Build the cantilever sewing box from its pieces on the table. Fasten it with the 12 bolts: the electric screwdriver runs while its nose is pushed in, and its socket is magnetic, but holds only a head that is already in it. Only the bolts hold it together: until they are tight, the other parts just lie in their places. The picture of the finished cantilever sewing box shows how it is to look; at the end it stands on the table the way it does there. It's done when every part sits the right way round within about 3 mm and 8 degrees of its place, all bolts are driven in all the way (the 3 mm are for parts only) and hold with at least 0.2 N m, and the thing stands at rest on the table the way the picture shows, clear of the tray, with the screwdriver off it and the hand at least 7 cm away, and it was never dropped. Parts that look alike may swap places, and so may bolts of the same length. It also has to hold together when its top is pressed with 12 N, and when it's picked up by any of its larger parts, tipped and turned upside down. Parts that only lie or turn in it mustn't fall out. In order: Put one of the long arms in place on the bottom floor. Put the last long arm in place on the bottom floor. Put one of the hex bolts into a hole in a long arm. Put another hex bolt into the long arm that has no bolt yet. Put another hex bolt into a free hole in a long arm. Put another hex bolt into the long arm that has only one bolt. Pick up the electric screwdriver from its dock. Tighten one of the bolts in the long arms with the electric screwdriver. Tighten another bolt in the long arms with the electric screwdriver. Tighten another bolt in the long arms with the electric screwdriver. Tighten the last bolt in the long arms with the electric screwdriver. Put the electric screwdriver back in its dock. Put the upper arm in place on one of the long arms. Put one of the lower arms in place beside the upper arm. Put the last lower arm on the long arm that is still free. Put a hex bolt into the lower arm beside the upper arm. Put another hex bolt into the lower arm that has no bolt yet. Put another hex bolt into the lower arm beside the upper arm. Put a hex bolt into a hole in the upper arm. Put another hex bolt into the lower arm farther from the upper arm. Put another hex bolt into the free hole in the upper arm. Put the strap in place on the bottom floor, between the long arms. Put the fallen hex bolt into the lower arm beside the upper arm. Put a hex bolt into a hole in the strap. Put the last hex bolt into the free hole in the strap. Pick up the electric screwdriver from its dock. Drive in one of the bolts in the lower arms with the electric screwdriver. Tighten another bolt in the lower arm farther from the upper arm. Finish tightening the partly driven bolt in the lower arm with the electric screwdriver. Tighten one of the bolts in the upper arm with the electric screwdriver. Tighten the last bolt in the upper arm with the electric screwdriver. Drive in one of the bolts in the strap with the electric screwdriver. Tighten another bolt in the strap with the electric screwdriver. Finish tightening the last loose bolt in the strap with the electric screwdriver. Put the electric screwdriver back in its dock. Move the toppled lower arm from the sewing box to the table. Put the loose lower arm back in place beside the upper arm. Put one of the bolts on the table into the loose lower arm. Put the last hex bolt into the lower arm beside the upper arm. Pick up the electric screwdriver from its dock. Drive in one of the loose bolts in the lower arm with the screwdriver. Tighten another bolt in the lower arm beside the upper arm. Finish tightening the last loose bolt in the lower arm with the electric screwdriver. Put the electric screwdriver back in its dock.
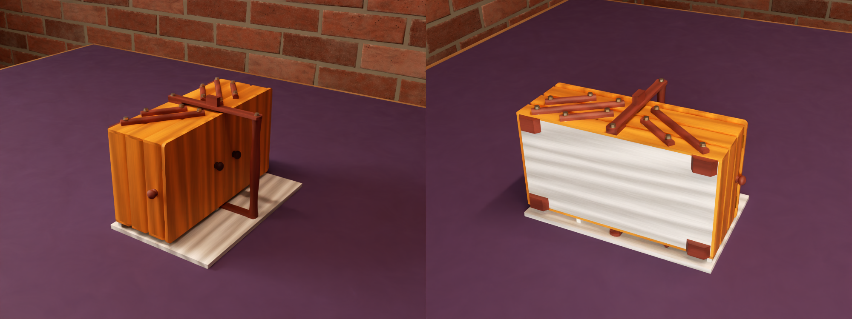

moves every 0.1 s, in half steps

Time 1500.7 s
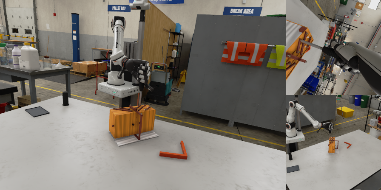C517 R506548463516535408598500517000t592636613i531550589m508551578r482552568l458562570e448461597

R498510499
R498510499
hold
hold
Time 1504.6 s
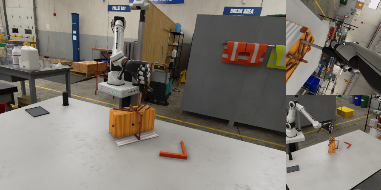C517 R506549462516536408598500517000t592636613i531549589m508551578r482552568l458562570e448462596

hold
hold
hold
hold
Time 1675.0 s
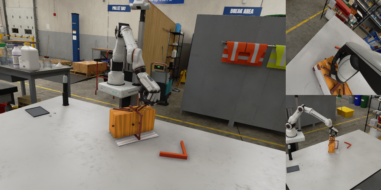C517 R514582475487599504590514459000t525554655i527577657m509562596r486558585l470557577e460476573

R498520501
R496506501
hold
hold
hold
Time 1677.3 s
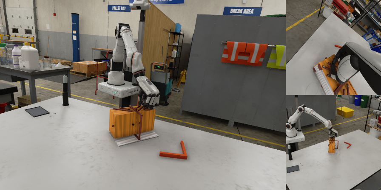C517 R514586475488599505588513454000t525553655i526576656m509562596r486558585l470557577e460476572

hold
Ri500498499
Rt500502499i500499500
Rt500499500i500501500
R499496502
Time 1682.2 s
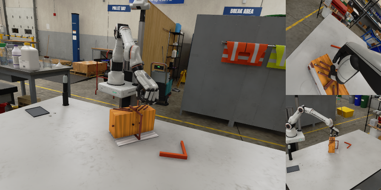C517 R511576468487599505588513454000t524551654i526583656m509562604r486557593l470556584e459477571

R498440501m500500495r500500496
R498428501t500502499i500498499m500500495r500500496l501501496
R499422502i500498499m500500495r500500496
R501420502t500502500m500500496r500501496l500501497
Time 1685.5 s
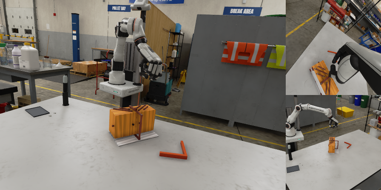C517 R512544475487599505588513454000t524553655i526581657m509562605r486557593l469555584e458474582

R499540504e500546500
R499548502e501552498
R499556502e501562498
R499560502e500570500
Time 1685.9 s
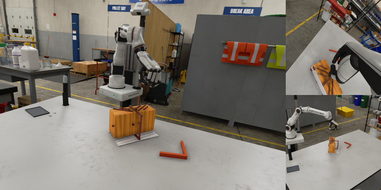C517 R512555475487599505588514454000t524553655i526581657m509562605r486557593l469555584e458484582

R497562503e499576502
R497562503e499582502
R499556504e499586504
R499546504e498584506
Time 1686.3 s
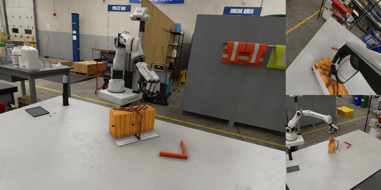C517 R511567475487599506588514454000t524553655i526581657m509562605r486557593l469555584e459495581

R499534504e498576508
R499522504e498564508
R499508504e498546506
hold
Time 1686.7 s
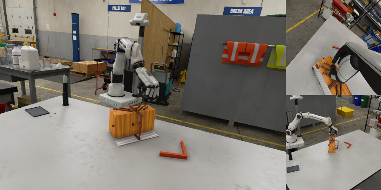C517 R512575475487599505588513454000t524553655i526581657m509562605r486557593l469555584e458504582

hold
hold
hold
hold
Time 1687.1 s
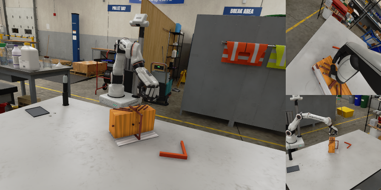C517 R512574475487599505588513454000t524553655i526581657m509562605r486557593l469555584e458504582

hold
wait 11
R494498498498500501500
R485496488494500507500
R477496476489502512500
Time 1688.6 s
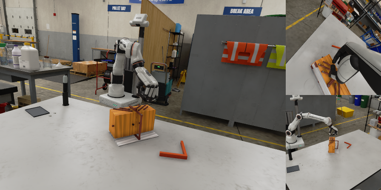C517 R510574473485599503587514454000t524553655i526581657m509562605r486557593l469555584e458505582

R473500468486502515500
R466502462483502516500
R459502452479504519500
R452498444476504523500
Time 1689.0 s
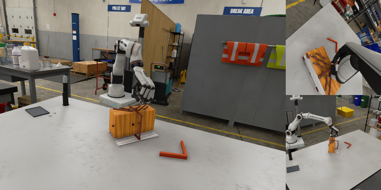C517 R501575462471595490583520448000t524553655i526581657m509562605r486557593l469555584e459505581

R450494439476504523500
R446490437474504522500
R444484438471504524500
R444476438469504523500
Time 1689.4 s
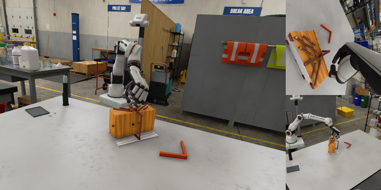C517 R490573449457587476579523443000t524553655i526581657m509562605r486557593l469555584e459507579

R444470438468504521500
R445468440468504519500
R443464442468502519500
R444460444468502519500
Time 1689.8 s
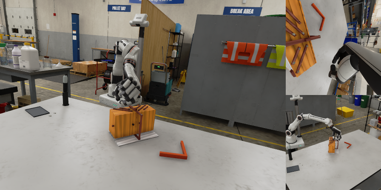C517 R475564432444571458573520435000t524553655i526581657m509562605r486557593l469555584e458507578

R446456445469502517500
R449454448469500515500
R449450448469498515500
R452448453470496513500
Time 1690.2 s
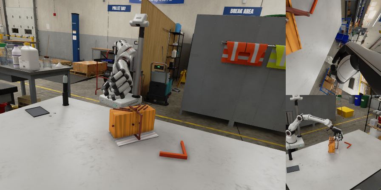C517 R464554420437555445571513431000t524553655i526581657m509562605r486557593l469555584e456508577

R455448457470496511500
R460452465473496509500
R464458472477494509500
R471466478482494508500
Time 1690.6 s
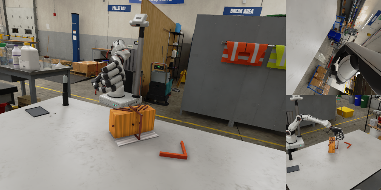C517 R455544411436540435573505432000t524553655i526581657m509562605r486557593l469555584e454508576

R474470481484496504500
R481478487489496503500
hold
R496494501
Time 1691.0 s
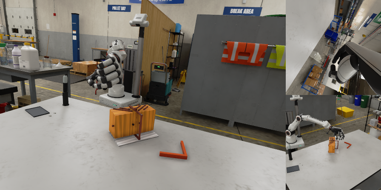C517 R452540408437535431574503433000t524553655i526581657m509562605r486557593l469555584e452508576

hold
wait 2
R498496501
R490490497496500501500
R476480490489498501500
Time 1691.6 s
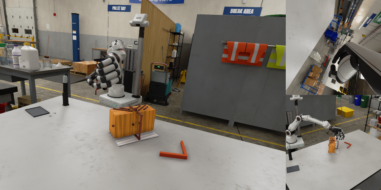C517 R451539408436533431574502433000t524553655i526581657m509562605r486557593l469555584e452508576

R463470484485494500500
R454464480484492500500
R450464479483490502500
R451470481485486502500
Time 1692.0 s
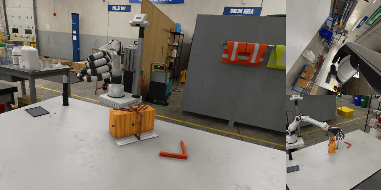C517 R442533403440525424578495437000t524553655i526581657m509562605r486557593l469555584e447508575

R452478487487482501500
R454488492491482502500
R461498498498482501500
R468506504502484501500
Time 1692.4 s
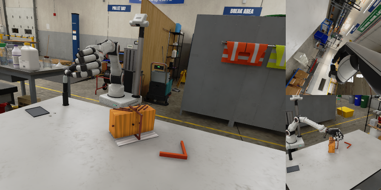C517 R434530400451520415585493448000t524553655i526581657m509562605r486557593l469555584e441509574

R473508508504490501500
R484506506502494501500
hold
hold
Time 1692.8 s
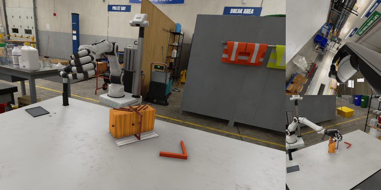C517 R430532401455521413588494453000t524553655i526581657m509562605r486557593l469555584e438509574

R499496504500500500500
hold
hold
hold
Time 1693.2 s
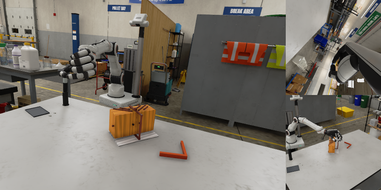C517 R430532401455521413588494453000t524553655i526581657m509562605r486557593l469555584e438509574

R493500504502498501500
R481502510504496499500
R465510516505492497500
R455518521509490496500
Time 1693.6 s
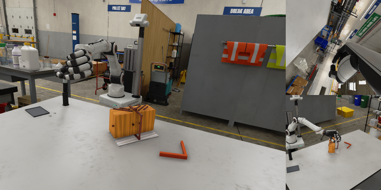C517 R425534403459524412590495457000t524553655i526581657m509562605r486557593l469555584e436509574

R446530525513488497500
R441538530517486498500
R437546535519486497500
R438552542523488498500
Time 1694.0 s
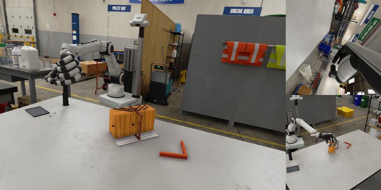C517 R413543409468536412594498466000t524553655i526581657m509562605r486557593l469555584e429510575

R440558547527488499500
R441562551529488501500
R445562554529490501500
R449560555529490501500
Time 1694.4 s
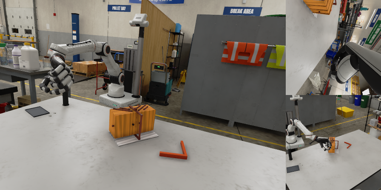C517 R403556419475550417596504473000t524553655i526581657m509562605r486557593l469555584e423512574

R452562558530490504500
R455564561530488506500
R457560563529488508500
R458562566531486508500
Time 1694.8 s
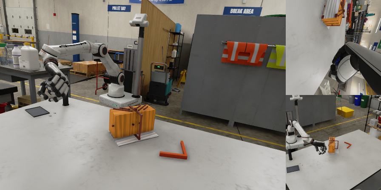C517 R392572434479567429598514485000t524553655i526581657m509562605r486557593l469555584e417515574

R462560567530486510500
R462558569530484510500
R468554568530482510500
R471554565530480512500
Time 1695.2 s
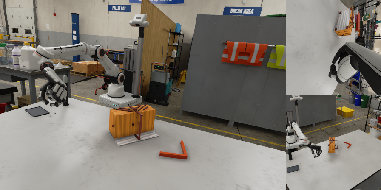C517 R384585449482580442597524502000t524553655i526581657m509562605r486557593l469555584e413518572

R473552565529480514500
R474550561528478513500
R477546558528476513500
R479544557528476513500
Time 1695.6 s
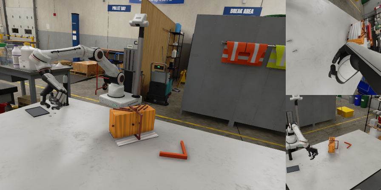C517 R378597463482588455592531524000t524553655i526581657m509562605r486557593l469555584e410523569

R482540553526476513500
R483534549524474512500
R484532545524472512500
R485530542524472512500
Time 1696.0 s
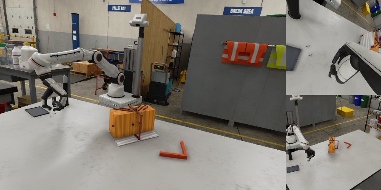C517 R375604472482592466583533544000t524553655i526581657m509562605r486557593l469555584e409527566

R486528540522472510500
R486524540522472510500
R486520538522472510500
R488516532520472509500
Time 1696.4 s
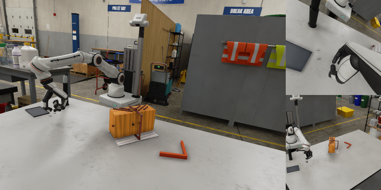C517 R371610482481596478567529568000t524553655i526581657m509562605r486557593l469555584e410532563

R488518530520470509500
R489518526520470509500
R492516525521470507500
R493514521521470507500
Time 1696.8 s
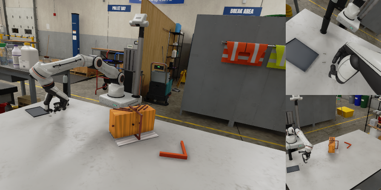C517 R368613488479597487548521585000t524553655i526581657m509562605r486557593l469555584e411537559

R494512517521470507500
R494510515519470505500
R497510512519470505500
R496508509519472505500
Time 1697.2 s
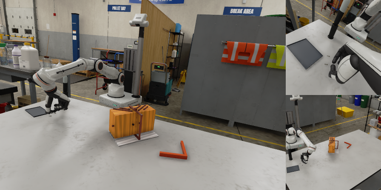C517 R366616491478597497526509596000t524553655i526581657m509562605r486557593l469555584e414542555

R496512507517474505500
R498520508512482503500
R501520504507490504500
hold
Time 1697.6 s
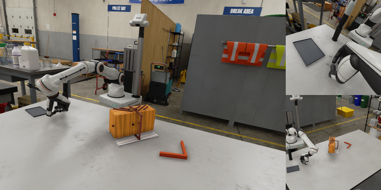C517 R366620492476597502514501599000t524553655i526581657m509562605r486557593l469555584e416545553

R501502502
hold
hold
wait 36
R498498501
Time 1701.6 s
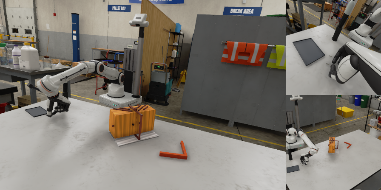C517 R366620492475597502514502599000t524553655i526581657m509562605r486557593l469555584e416545553

R489500503505498497500
R481502503513496497500
R478508505513494499500
R484512504
